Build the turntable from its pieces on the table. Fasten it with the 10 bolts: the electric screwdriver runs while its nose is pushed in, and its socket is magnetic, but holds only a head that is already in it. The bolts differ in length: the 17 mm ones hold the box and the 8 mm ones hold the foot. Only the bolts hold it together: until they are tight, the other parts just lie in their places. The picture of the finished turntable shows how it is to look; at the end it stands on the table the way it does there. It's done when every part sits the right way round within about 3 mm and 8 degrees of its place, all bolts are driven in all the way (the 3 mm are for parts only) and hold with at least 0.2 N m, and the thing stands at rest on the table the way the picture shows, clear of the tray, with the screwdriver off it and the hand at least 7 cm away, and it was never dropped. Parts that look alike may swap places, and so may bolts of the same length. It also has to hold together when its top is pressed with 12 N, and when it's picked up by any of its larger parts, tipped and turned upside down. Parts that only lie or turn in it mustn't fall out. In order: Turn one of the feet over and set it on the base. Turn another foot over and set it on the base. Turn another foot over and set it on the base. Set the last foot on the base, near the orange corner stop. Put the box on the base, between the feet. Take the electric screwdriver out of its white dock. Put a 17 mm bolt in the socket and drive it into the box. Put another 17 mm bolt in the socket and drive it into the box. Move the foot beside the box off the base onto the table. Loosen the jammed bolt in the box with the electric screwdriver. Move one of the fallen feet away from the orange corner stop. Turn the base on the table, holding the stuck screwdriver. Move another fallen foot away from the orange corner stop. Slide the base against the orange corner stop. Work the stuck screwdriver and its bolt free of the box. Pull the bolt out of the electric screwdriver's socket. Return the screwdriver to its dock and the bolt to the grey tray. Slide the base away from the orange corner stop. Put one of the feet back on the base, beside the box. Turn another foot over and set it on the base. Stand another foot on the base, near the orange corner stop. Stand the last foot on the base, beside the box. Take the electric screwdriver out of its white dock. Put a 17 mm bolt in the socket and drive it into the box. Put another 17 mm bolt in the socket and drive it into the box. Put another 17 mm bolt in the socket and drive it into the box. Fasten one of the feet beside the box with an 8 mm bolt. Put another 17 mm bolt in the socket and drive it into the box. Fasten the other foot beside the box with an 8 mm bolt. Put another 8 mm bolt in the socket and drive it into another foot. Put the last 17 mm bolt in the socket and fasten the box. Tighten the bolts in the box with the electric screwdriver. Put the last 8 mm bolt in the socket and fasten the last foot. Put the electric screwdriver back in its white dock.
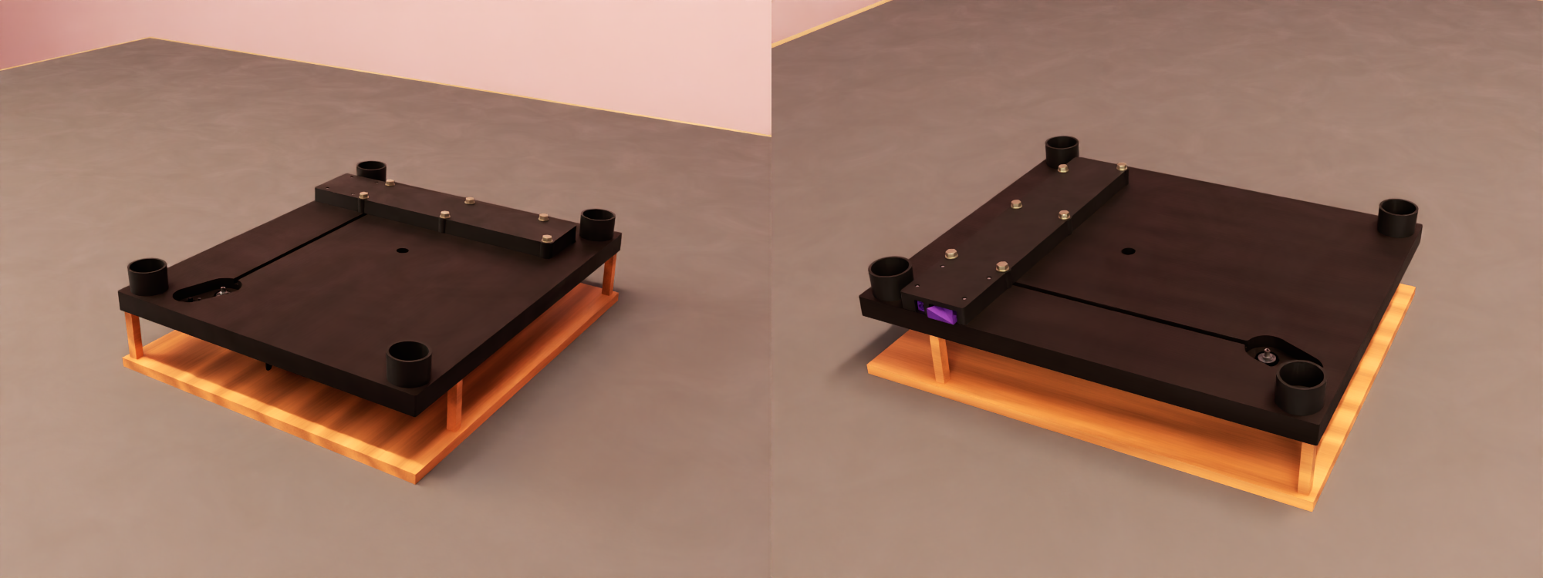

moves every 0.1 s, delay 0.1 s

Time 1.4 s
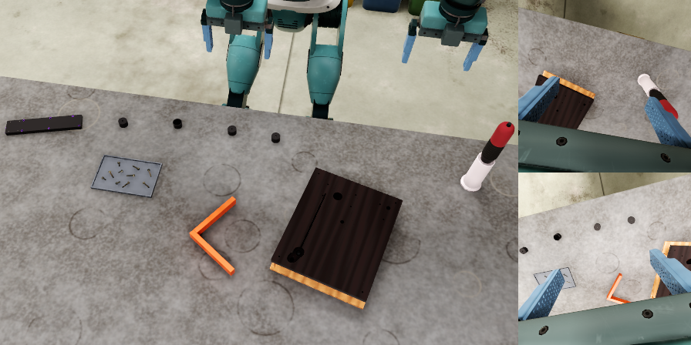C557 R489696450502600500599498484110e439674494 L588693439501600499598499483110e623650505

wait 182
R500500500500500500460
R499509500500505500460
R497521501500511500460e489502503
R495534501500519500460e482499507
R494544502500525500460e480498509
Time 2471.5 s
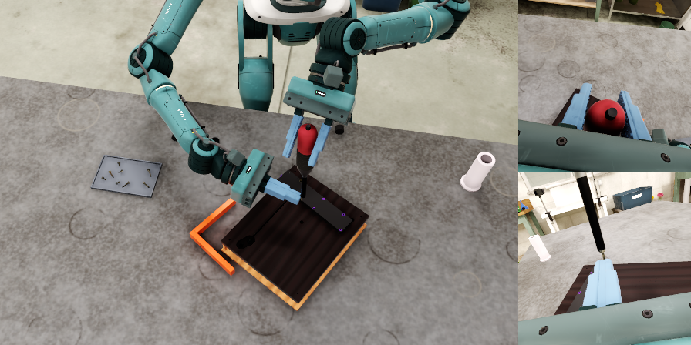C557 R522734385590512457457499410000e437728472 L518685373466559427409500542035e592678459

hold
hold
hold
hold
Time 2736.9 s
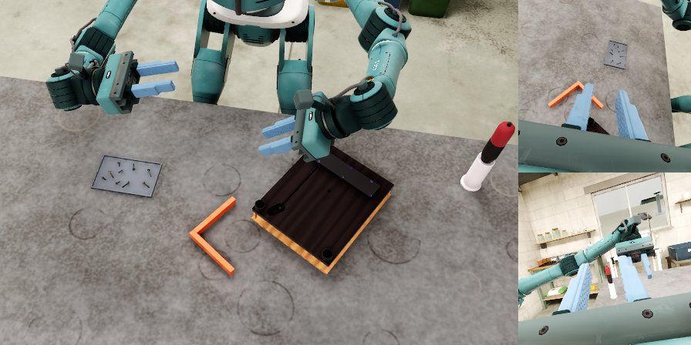C557 R468673411596473493493500400035e407724477 L507694390422562511514500599030e568686454

B502518554
B502520560
B501519557
B501515548
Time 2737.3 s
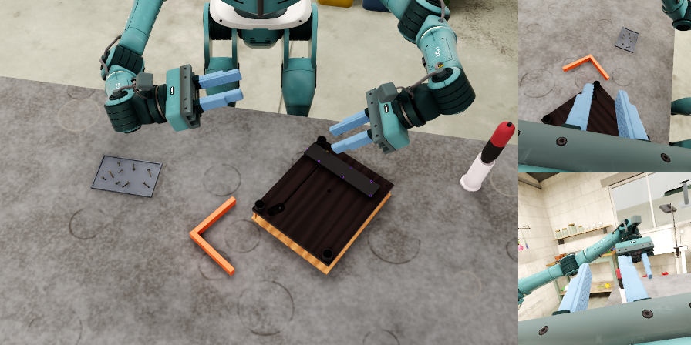C557 R501673407596474510510501401035e429724461 L543694392421561497497500600030e592686467

B501510533
B501505515
B501504511
B503507524
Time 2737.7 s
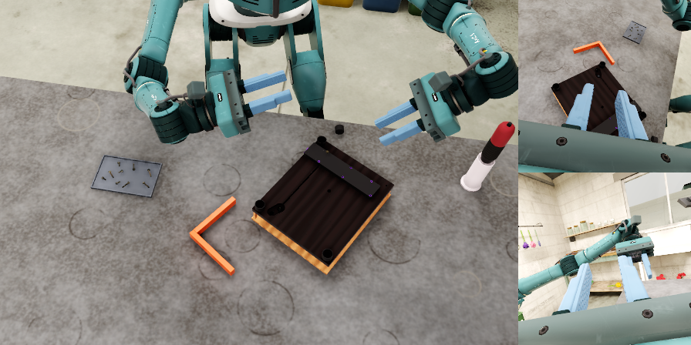C557 R514673407595473516517500401035e438724456 L556694395421561492490500600030e601686473

B505513543
B506517555
B507519559
B507518557
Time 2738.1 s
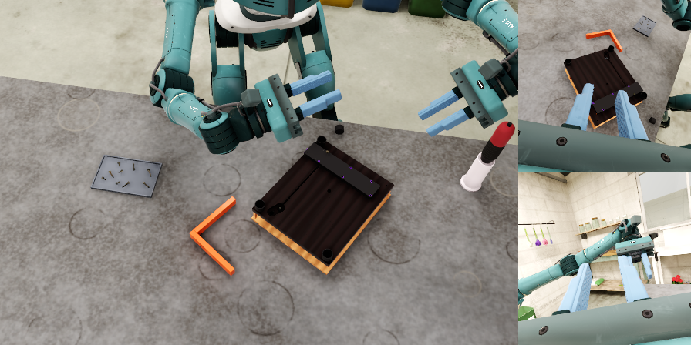C557 R538673407592474529530501405035e453724448 L582694401423561482477500597030e613686482

B505515547
B503510530
hold
hold
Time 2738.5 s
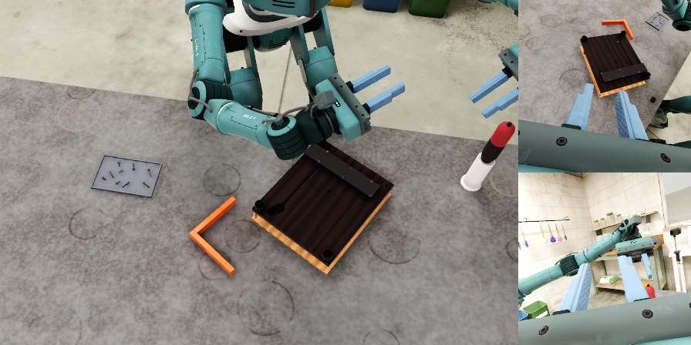C557 R561673411588474540541501409035e475724440 L605694411426561472465501594030e628686496

hold
hold
hold
hold
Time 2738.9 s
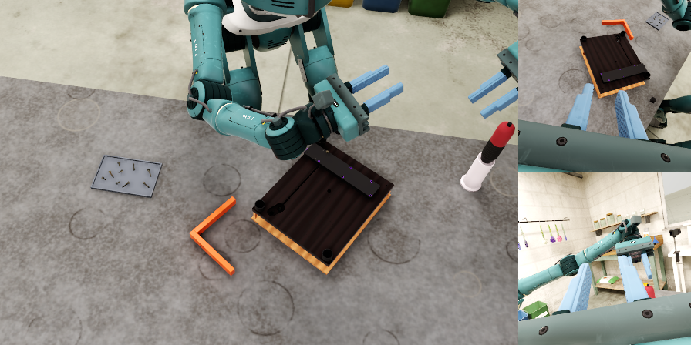C557 R560673411588474539541501409035e474724440 L604694410426561473466500594030e628686496

hold
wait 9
R500506503496499503500
R499514509490498507500
R499523515483497511500
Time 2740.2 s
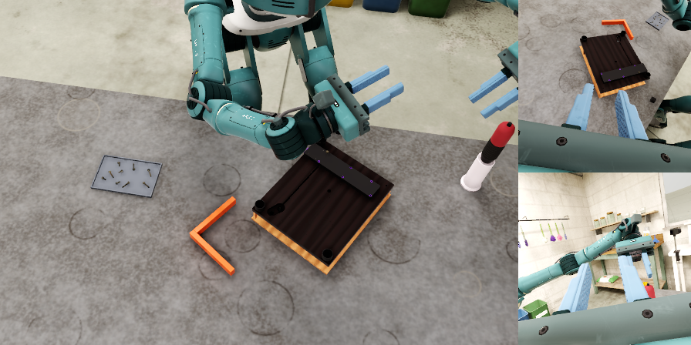C557 R560675412588478541542498409035e473723439 L604694410426561473466500594030e628686496

R500531520476496514500
R499534522474496516500
R497535521473496517500
R497537520473495517500
